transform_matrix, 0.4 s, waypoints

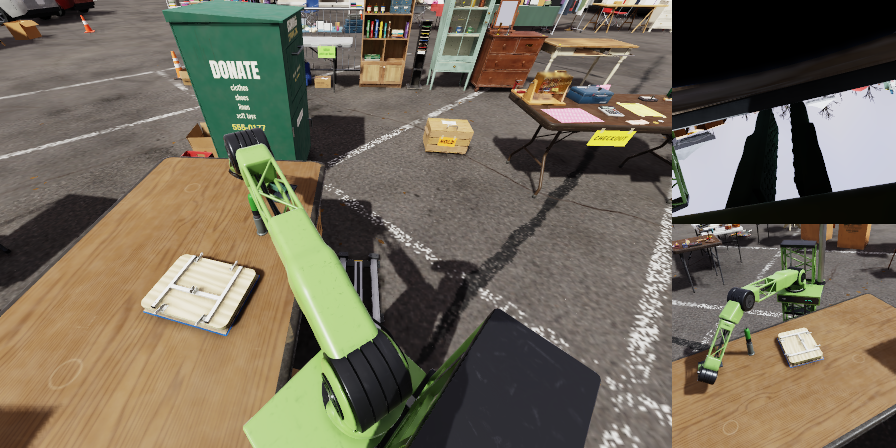R 892 -386 17, -77 -50 -41, 54 -84 0, 13. Base. Camera -1 138 790, 51 -49 -71, -70 -72 0
matrix: 0.342 0.544 -0.766 0.892 0.221 -0.839 -0.497 -0.386 -0.913 0.000 -0.407 0.017; gripper: 0.013
base: 0.000 0.000 0.000

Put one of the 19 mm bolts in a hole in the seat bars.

matrix: 0.342 0.544 -0.766 0.892 0.222 -0.839 -0.497 -0.386 -0.913 0.000 -0.408 0.009
